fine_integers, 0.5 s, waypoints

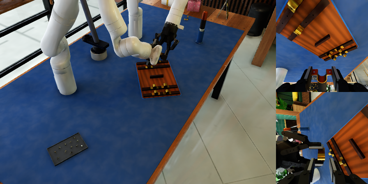R 415 -1 938, 0 82 -57, 0 -57 -82, 32. L 414 58 920, 0 -58 -81, 100 -1 0, 41. Camera 875 -878 1617, -40 60 -70, 83 55 0
41502,-131,93801,-21779,45,-3,3159,41450,5824,92018,18735,18595,-6012,4117

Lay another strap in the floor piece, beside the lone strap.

41479,2164,92425,-21829,-2,111,3162,41446,5818,92024,18735,18595,-6014,3540
